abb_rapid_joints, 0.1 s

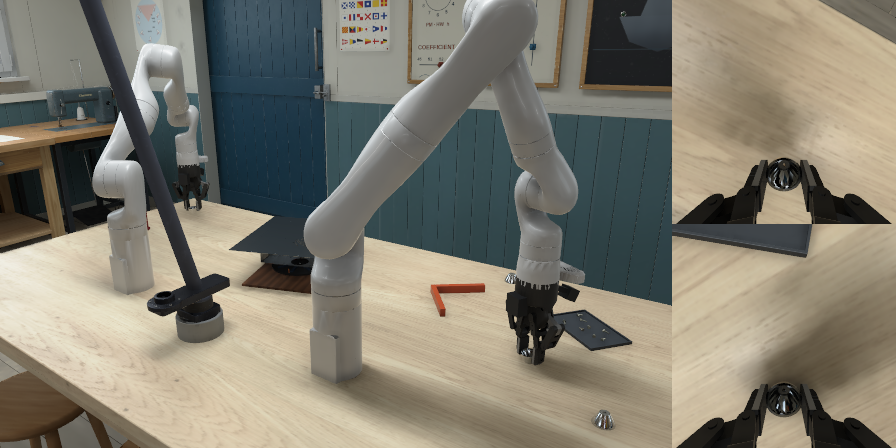R joints -67 38 -21 121 30 27 -7, 289 -618 32, 0 0 -100, -50 -87 0, 34. L joints -31 51 11 76 -10 54 18, 526 670 57, 0 -1 -100, 44 -90 0, 34. Camera -679 -907 599, 75 58 -31, 61 -79 -2
T_ROB_R: MoveAbsJ [-67.1,37.8,-21.4,120.6,29.7,26.8,-7.1], vmax, fine, tool0;
T_ROB_R: g_MoveTo 34.0;
T_ROB_L: MoveAbsJ [-30.8,50.7,10.7,76.3,-10.5,53.9,17.8], vmax, fine, tool0;
T_ROB_L: g_MoveTo 34.1;

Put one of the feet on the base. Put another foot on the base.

T_ROB_R: g_MoveTo 24.5;
T_ROB_L: MoveAbsJ [-29.0,46.6,8.2,81.4,-7.7,52.5,23.8], vmax, fine, tool0;
T_ROB_L: g_MoveTo 24.3;
